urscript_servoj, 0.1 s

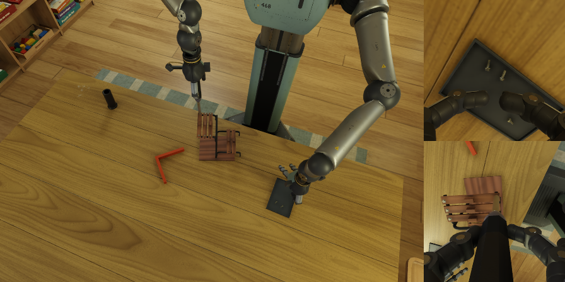R joints 123 45 -126 127 -63 11 -33, 437 -202 312, 3 8 -100, -93 -35 -6, 21, tips 0 -20 143, 23 77 145, 0 19 144, -23 78 145. L joints 65 30 -90 59 -71 -7 -33, 559 252 39, -9 -5 -99, 86 50 -11, 9, tips 0 14 129, 23 -103 129, 0 -12 131, -23 -103 129. Torso joints 835. Base. Camera 1106 123 1143, -50 -20 -85, -37 93 0
servoj([2.1423, 0.7887, -2.1922, 2.2089, -1.0973, 0.1842, -0.5791]) # right
rq_move(213) # right
set_thumb([0.000, -0.020, 0.143]) # right
set_index([0.023, 0.077, 0.145]) # right
set_middle([0.000, 0.019, 0.144]) # right
set_ring([-0.023, 0.078, 0.145]) # right
servoj([1.1340, 0.5268, -1.5688, 1.0311, -1.2466, -0.1211, -0.5738]) # left
rq_move(237) # left
set_thumb([0.000, 0.014, 0.129]) # left
set_index([0.023, -0.103, 0.129]) # left
set_middle([0.000, -0.012, 0.131]) # left
set_ring([-0.023, -0.103, 0.129]) # left
set_torso([0.835])
set_base([0.000, 0.000, 0.0000])

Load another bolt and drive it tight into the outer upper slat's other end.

servoj([2.1044, 0.7874, -2.2108, 2.2013, -1.0716, 0.1476, -0.5909]) # right
rq_move(243) # right
set_thumb([0.000, -0.001, 0.135]) # right
set_middle([0.000, -0.011, 0.132]) # right
servoj([1.1366, 0.5219, -1.5696, 1.0229, -1.2489, -0.1186, -0.5761]) # left
set_torso([0.834])
